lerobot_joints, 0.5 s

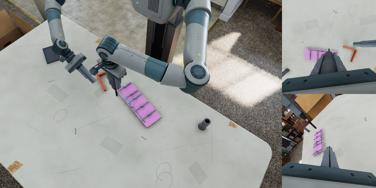R joints 60 45 -84 97 -62 39 -16, 572 -59 109, 0 84 -55, 64 -42 -64, 2. L joints 84 32 -79 108 -92 99 -106, 572 129 260, 0 0 -100, -1 -100 0, 37. Torso joints 746. Base. Camera 890 502 1056, -39 -26 -88, -60 80 3
{"right_j1.pos": 59.7, "right_j2.pos": 45.1, "right_j3.pos": -84.1, "right_j4.pos": 97.4, "right_j5.pos": -61.7, "right_j6.pos": 38.9, "right_j7.pos": -16.3, "right_grip.pos": 1, "left_j1.pos": 84.4, "left_j2.pos": 32.4, "left_j3.pos": -79.1, "left_j4.pos": 107.7, "left_j5.pos": -92.2, "left_j6.pos": 99.1, "left_j7.pos": -105.6, "left_grip.pos": 29, "t1.pos": 745.8, "forward.pos": 0.0, "left.pos": 0.0, "turn_left.pos": 0.0}

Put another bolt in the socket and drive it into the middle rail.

{"right_j1.pos": 45.7, "right_j2.pos": 33.0, "right_j3.pos": -68.5, "right_j4.pos": 92.2, "right_j5.pos": -60.9, "right_j6.pos": 38.3, "right_j7.pos": -63.9, "right_grip.pos": 0, "left_j1.pos": 84.5, "left_j2.pos": 32.4, "left_j3.pos": -79.0, "left_j4.pos": 107.7, "left_j5.pos": -92.1, "left_j6.pos": 99.1, "left_j7.pos": -105.6, "left_grip.pos": 0, "t1.pos": 745.9, "forward.pos": 0.0, "left.pos": 0.1, "turn_left.pos": 0.0}
